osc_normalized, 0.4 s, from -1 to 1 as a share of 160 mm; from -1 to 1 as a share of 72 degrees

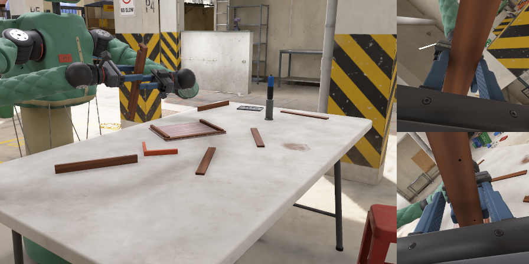R 779 -187 322, 32 95 -2, 86 -30 -42, 54. L 769 -162 281, -32 -95 1, 86 -30 -42, 39. Base. Camera 1755 -1153 470, -56 78 -27, 81 58 0

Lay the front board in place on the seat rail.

[-0.074, -0.239, -0.067, -0.063, 0.012, 0.000, 0.52, 0.012, 0.070, -0.032, 0.043, -0.034, 0.000, 0.46, 0.000, 0.000, 0.000]
